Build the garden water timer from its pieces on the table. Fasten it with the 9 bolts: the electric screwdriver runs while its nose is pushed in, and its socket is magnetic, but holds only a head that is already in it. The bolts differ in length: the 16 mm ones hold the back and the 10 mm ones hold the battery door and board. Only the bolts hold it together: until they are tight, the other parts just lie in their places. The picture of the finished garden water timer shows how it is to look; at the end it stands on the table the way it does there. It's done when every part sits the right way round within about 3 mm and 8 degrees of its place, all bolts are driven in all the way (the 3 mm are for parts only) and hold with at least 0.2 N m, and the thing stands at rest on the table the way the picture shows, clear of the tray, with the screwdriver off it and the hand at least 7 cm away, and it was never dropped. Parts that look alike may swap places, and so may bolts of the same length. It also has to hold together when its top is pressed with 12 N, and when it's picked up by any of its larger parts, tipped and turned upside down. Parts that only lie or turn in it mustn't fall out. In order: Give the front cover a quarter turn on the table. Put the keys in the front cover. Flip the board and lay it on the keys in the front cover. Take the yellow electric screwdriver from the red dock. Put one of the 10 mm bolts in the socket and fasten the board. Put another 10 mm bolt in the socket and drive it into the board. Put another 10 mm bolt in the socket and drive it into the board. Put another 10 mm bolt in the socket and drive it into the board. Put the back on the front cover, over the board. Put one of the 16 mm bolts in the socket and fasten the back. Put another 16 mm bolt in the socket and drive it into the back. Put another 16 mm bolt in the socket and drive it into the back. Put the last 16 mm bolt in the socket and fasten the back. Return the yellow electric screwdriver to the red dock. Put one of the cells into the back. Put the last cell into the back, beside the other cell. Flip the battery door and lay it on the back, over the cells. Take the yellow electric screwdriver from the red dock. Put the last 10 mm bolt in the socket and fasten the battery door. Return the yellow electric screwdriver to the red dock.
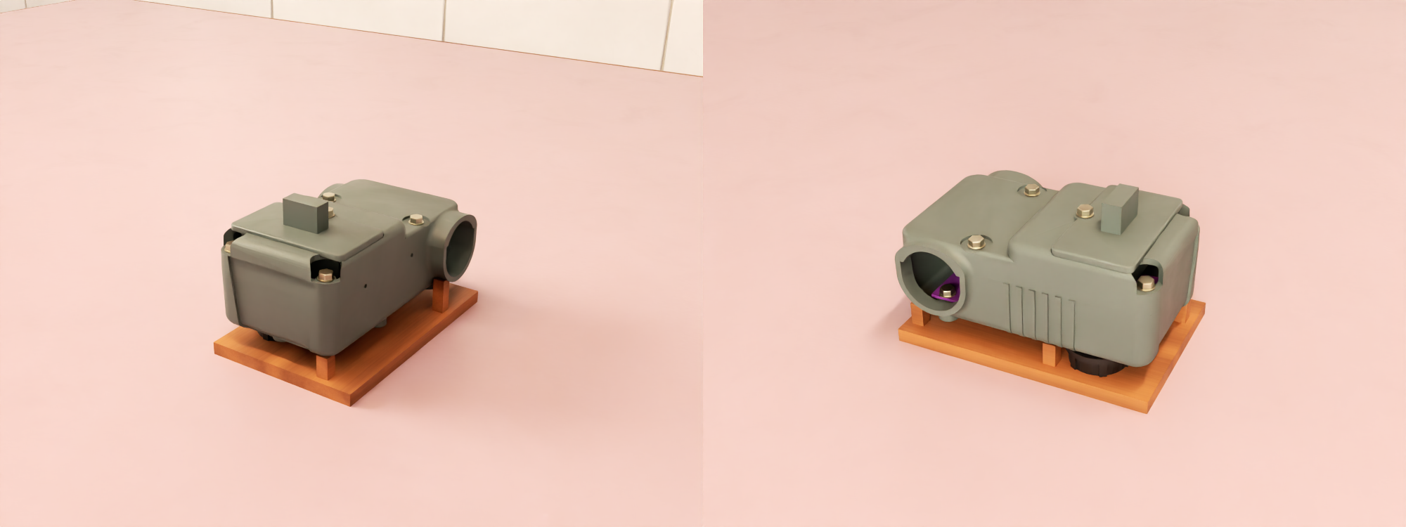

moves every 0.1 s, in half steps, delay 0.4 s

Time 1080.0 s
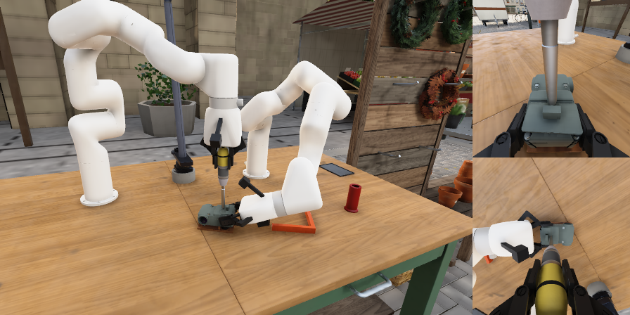C520 R493569425501600500401500516031e394483458 L495612425407534514515500599062e569513486

hold
hold
hold
hold
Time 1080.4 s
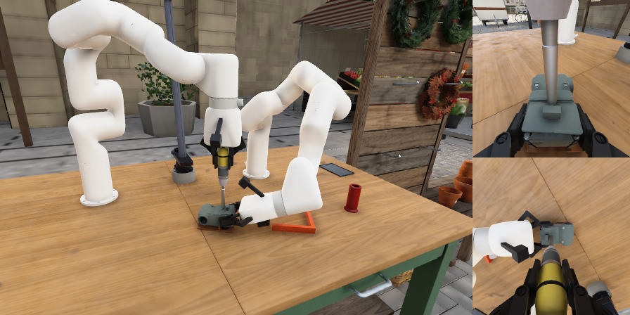C520 R493569425501600500401500516031e394483458 L495612425407534514515500599062e569513486

hold
hold
hold
hold
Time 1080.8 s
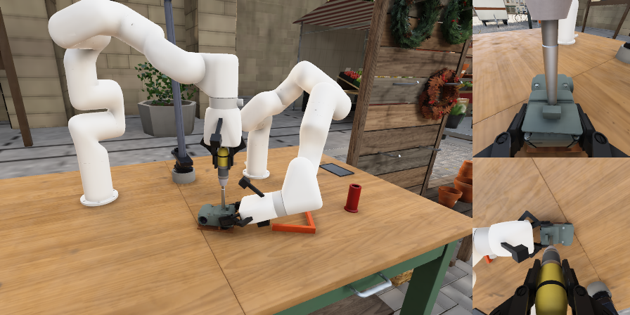C520 R493569425501600501401501516031e394483458 L495612425407534514515500599062e569513486

hold
hold
hold
hold
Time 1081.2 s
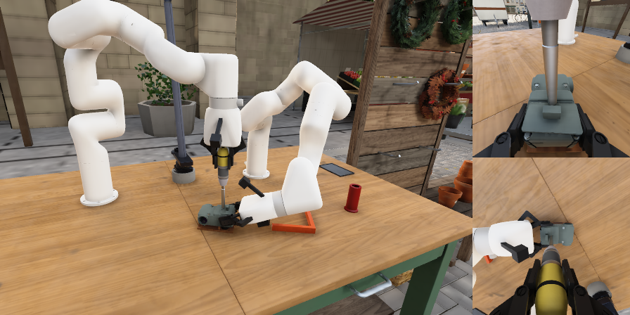C520 R493569425501600500401501516031e394483458 L495612425407534514515500599062e569513486

hold
hold
hold
hold
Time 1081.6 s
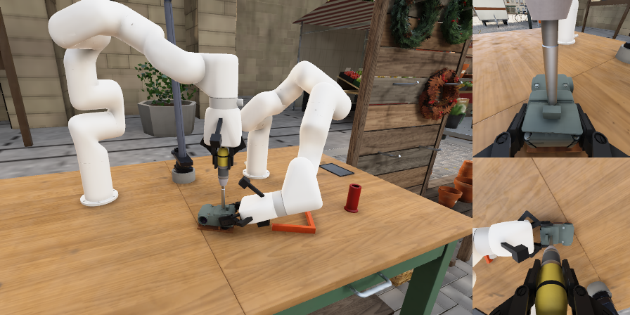C520 R493569425501600501401501516031e394483458 L495612425407534514515500599062e569513486

hold
hold
hold
hold
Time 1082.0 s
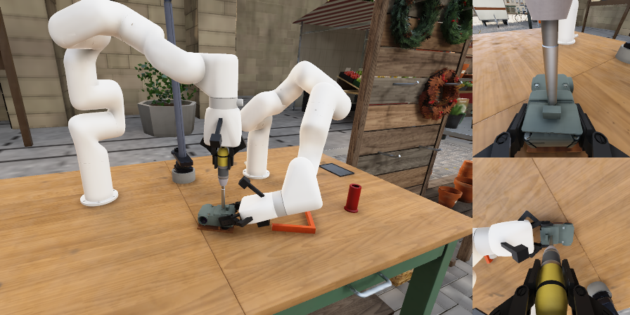C520 R493569425501600500401501516031e394483458 L495612425407534514515500599062e569513486

hold
hold
hold
hold
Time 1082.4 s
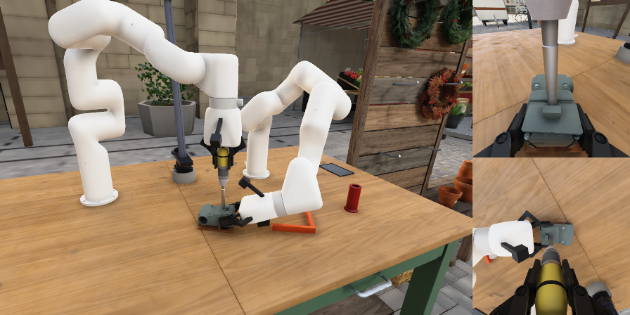C520 R493569425501600500401500516031e394483458 L495612425407534514515500599062e569513486

hold
hold
hold
hold
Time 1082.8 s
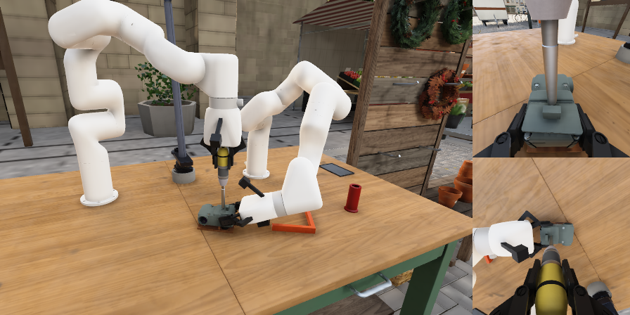C520 R493569425501600500401501516031e394483458 L495612425407534514515500599062e569513486

hold
hold
hold
hold
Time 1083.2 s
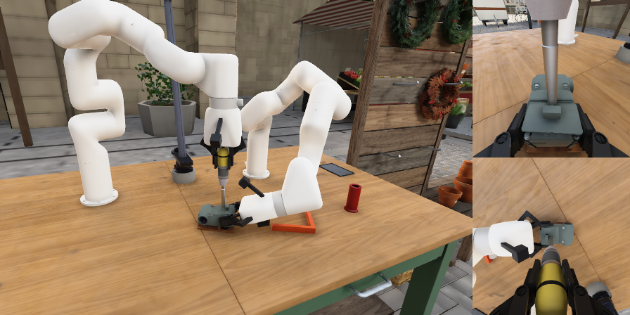C520 R493569425501600500401500516031e394483458 L495612425407534514515500599062e569513486

hold
hold
hold
hold
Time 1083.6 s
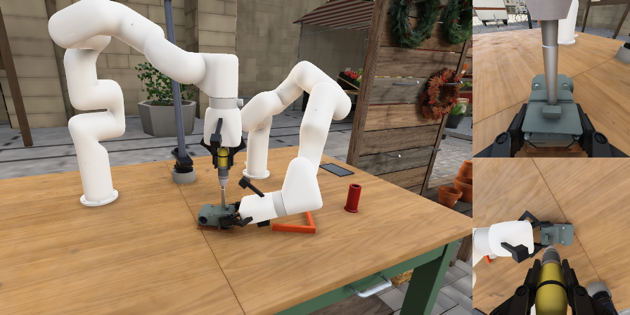C520 R493569425501600501401501516031e394483458 L495612425407534514515500599062e569513486

hold
hold
hold
hold
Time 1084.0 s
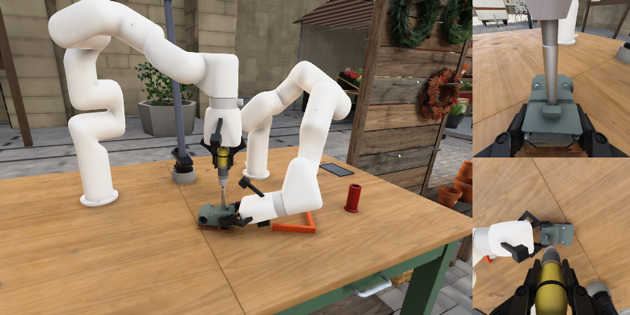C520 R493569425501600500401500516031e394483458 L495612425407534514515500599062e569513486

hold
hold
hold
hold
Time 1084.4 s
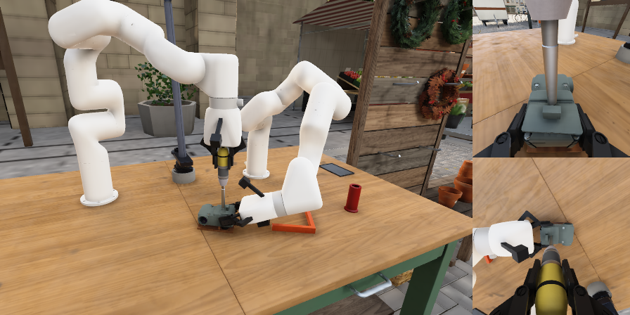C520 R493569425501600500401500516031e394483458 L495612425407534514515500599062e569513486

hold
hold
hold
hold
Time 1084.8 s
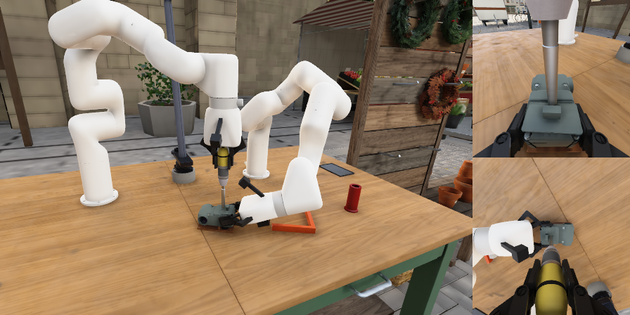C520 R493569425501600500401500516031e394483458 L495612425407534514515500599062e569513486

hold
hold
hold
hold
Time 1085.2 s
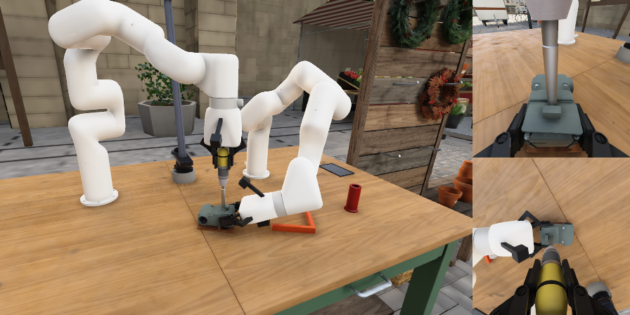C520 R493569425501600501401501516031e394483458 L495612425407534514515500599062e569513486

hold
hold
hold
hold
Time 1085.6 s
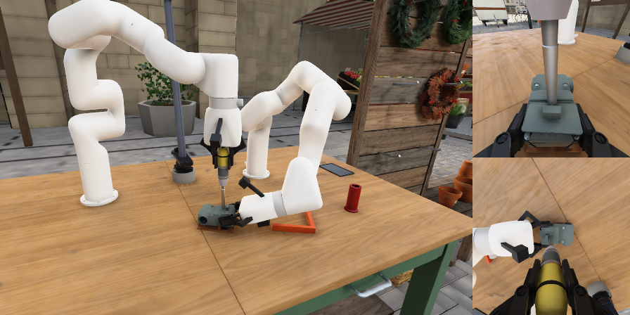C520 R493569425501600501401501516031e394483458 L495612425407534514515500599062e569513486

hold
hold
hold
hold
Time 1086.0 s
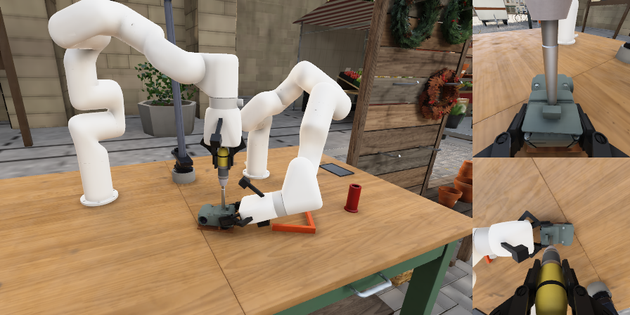C520 R493569425501600501401501516031e394483458 L495612425407534514515500599062e569513486

hold
hold
hold
R499496502
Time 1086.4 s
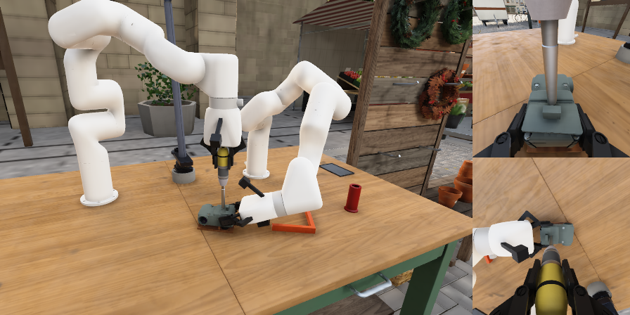C520 R493569425501600500401501516031e394483458 L495612425407534514515500599062e569513486

hold
R500494500
R500494500
R501494498
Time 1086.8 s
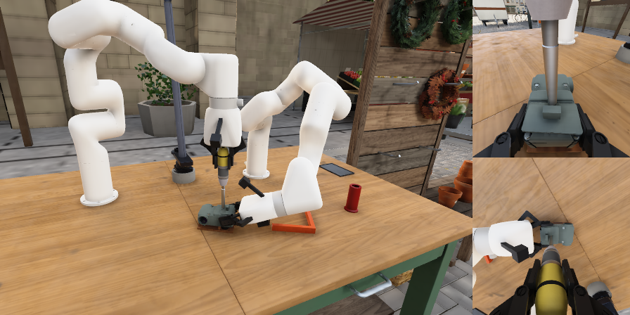C520 R493569425501600501401501516031e394483458 L495612425407534514515500599062e569513486

R500496500
R500496500
hold
hold
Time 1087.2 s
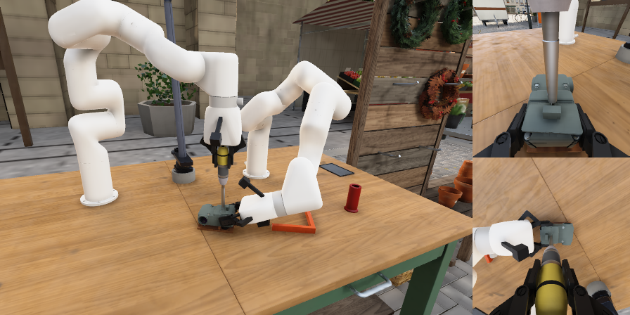C520 R493568425500600500401500516031e394483458 L495612425407534514515500599062e569513486

hold
hold
hold
hold
hold
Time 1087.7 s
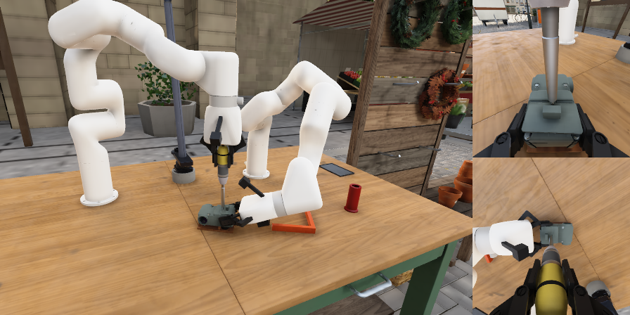C520 R493568425500600500401500516031e394483458 L495612425407534514515500599062e569513486

R498500499
hold
R498500499
R498500499
R496500498
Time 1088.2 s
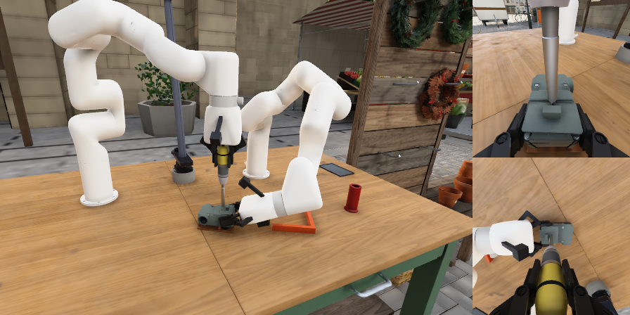C520 R493568425500600500401500516031e394483458 L495612425407534514515500599062e569513486

hold
R496498498
R497498501
R497498501
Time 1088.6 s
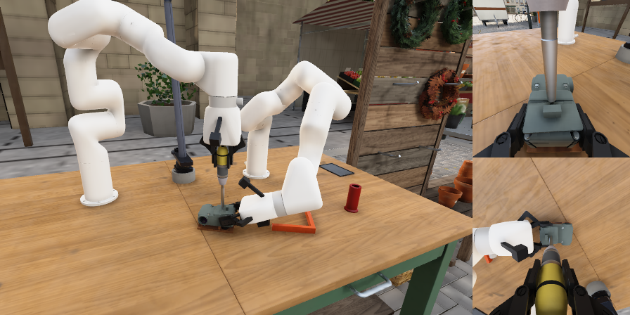C520 R493568424500600500401500516031e394483458 L495612425407534514515500599062e569513486

hold
hold
hold
hold
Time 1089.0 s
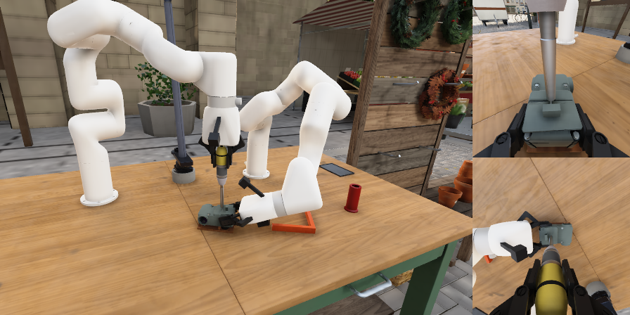C520 R492568424501600500401501516031e393483458 L495612425407534514515500599062e569513486

hold
hold
hold
hold
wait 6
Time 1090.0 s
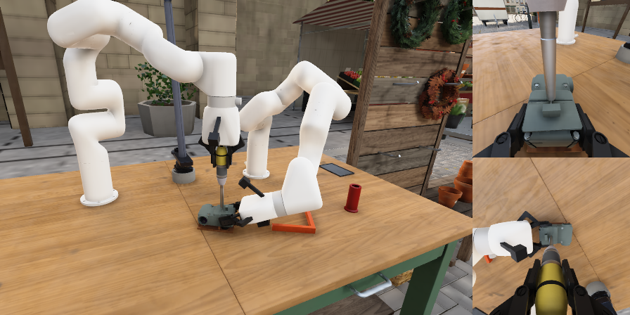C520 R492568424501600500401501516031e393483459 L495612425407534514515500599062e569513486

hold
hold
hold
hold
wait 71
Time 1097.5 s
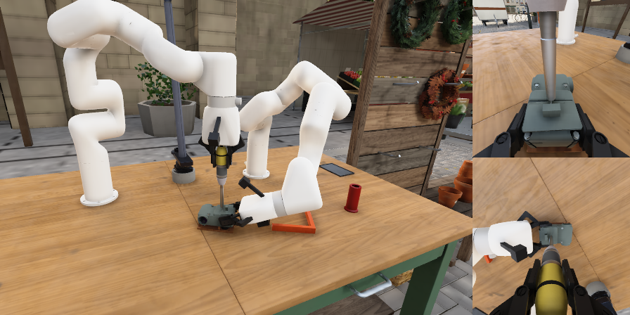C520 R492568424501600500401501516031e393483459 L495612425407534514515500599062e569513486

hold
hold
hold
hold
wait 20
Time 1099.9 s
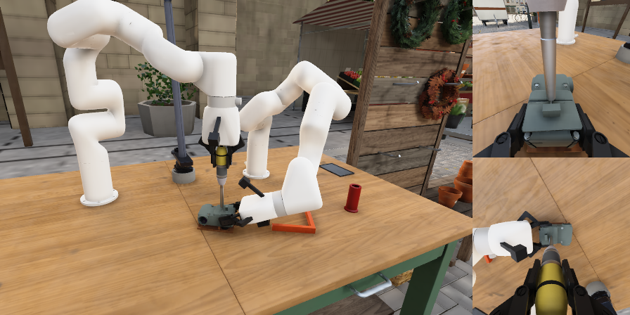C520 R492568424501600500401501516031e393483458 L495612425407534514515500599062e569513486

hold
hold
hold
hold
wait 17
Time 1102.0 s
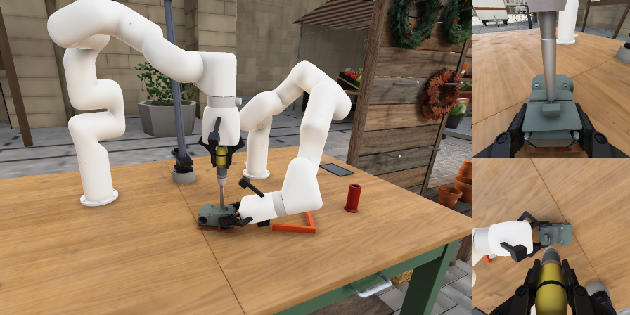C520 R492568424501600500401501516031e393483458 L495612425407534514515500599062e569513486

hold
hold
hold
hold
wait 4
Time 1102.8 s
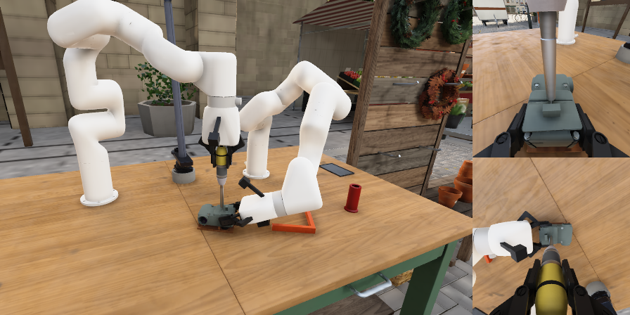C520 R492568424501600500401501516031e393483458 L495612425407534514515500599062e569513486

hold
hold
hold
hold
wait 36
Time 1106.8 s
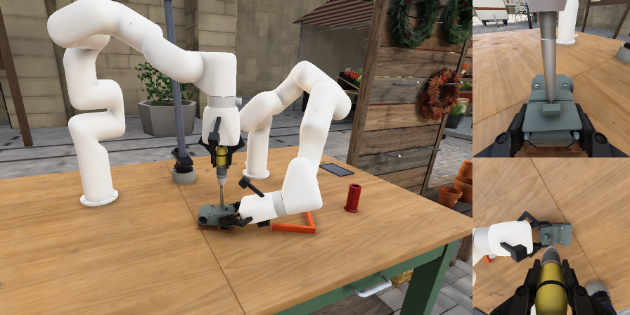C520 R492568424501600500401501516031e393483458 L495612425407534514515500599062e569513486

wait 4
R498496499
hold
hold
R497498501
hold
R496498500
hold
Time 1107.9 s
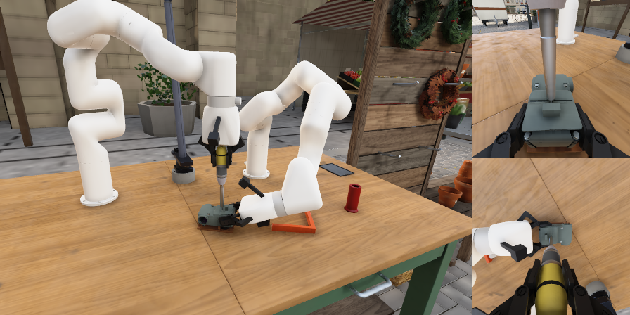C520 R492568424501600500401501516031e393483459 L495612425407534514515500599062e569513486

hold
hold
hold
hold
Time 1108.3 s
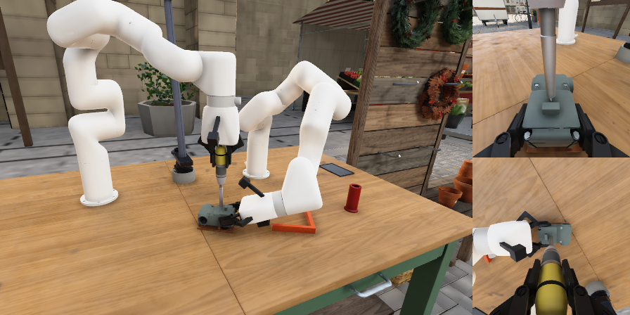C520 R492568424501600500401501516031e393483459 L495612425407534514515500599062e569513486

hold
hold
hold
hold
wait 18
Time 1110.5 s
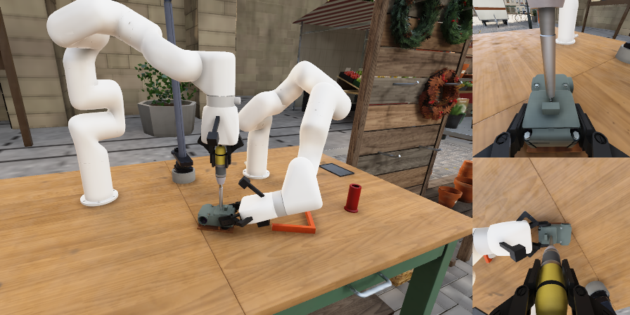C520 R491568424501600500401501516031e393483459 L495612425407534514515500599062e569513486

hold
hold
hold
hold
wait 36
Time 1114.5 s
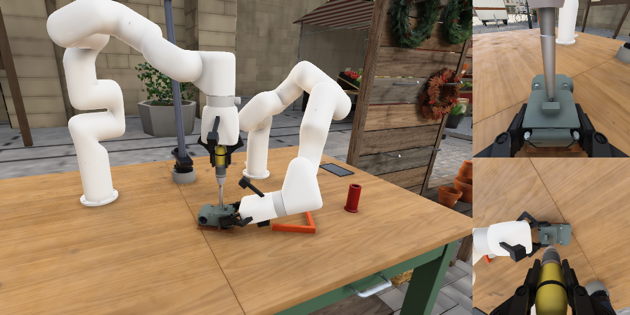C520 R491568424501600500401501516031e393483459 L495612425407534514515500599062e569513486

hold
hold
hold
hold
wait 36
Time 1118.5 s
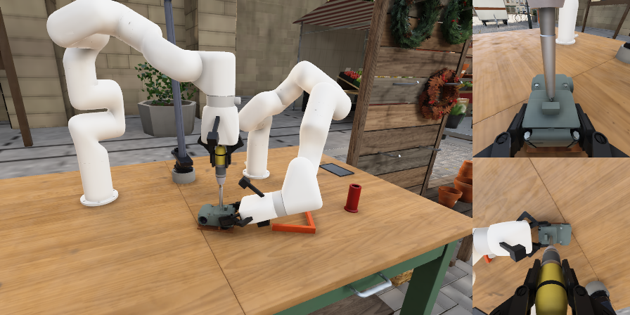C520 R491568424501600500401501516031e393483459 L495612425407534514515500599062e569513486

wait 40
R503498499
hold
R503498499
R503498499
hold
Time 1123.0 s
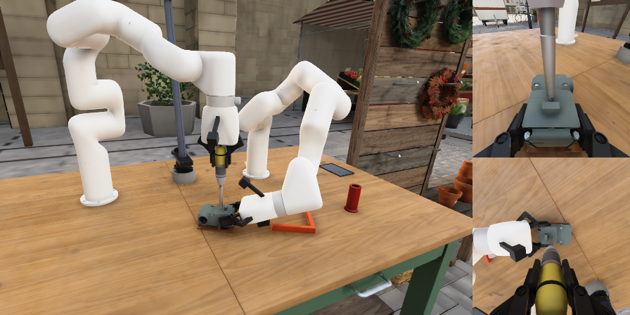C520 R491568424501600500401501516031e393483459 L495612425407534514515500599062e569513486

hold
hold
hold
hold
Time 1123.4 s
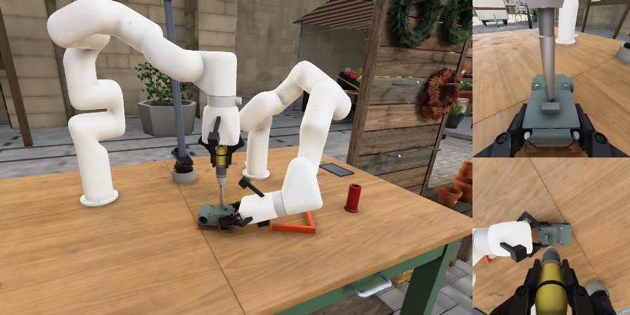C520 R492568424500600501401500516031e393483458 L495612425407534514515500599062e569513486

hold
hold
hold
hold
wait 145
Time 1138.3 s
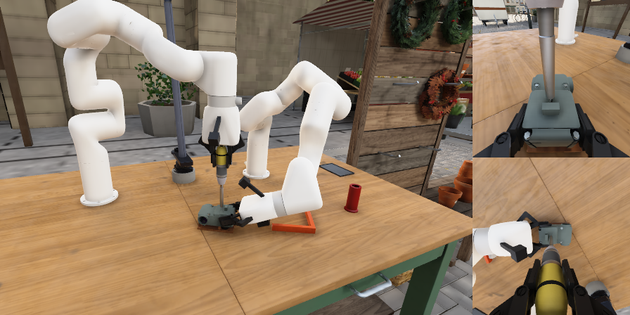C520 R492568424500600500401500516031e393483458 L495612425407534514515500599062e569513486

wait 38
R501500503
hold
hold
hold
R502500501
hold
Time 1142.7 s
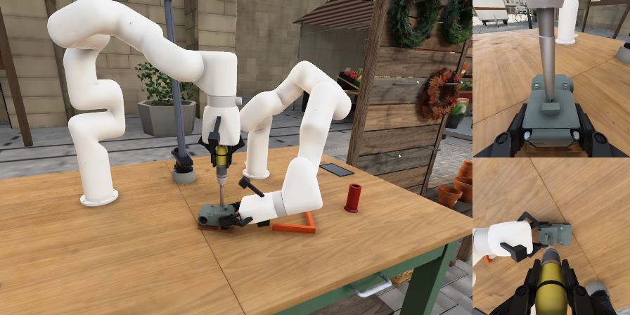C520 R492568424500600500401500516031e393483458 L495612425407534514515500599062e569513486

R500500500
R500500500
hold
R500500500
hold
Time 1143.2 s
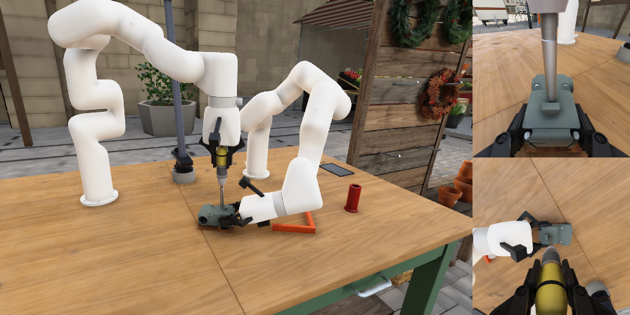C520 R492569425500600500401500516031e394483458 L495612425407534514515500599062e569513486

hold
hold
hold
hold
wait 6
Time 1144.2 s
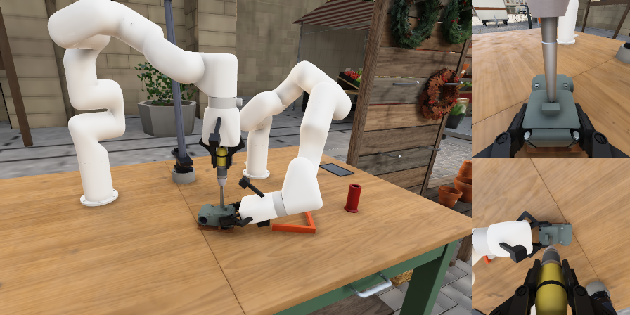C520 R492569425500600500401500516031e394483458 L495612425407534514515500599062e569513486

hold
hold
hold
hold
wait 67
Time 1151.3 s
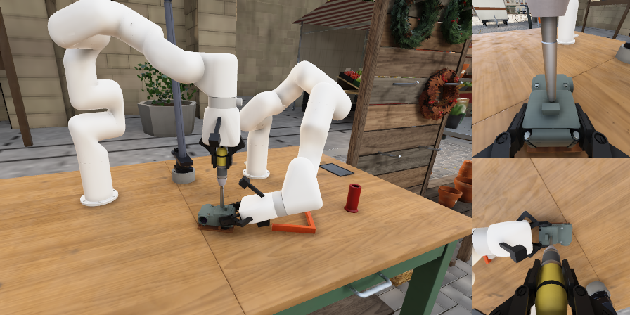C520 R492569425500600500401500516031e394483458 L495612425407534514515500599062e569513486

hold
hold
hold
hold
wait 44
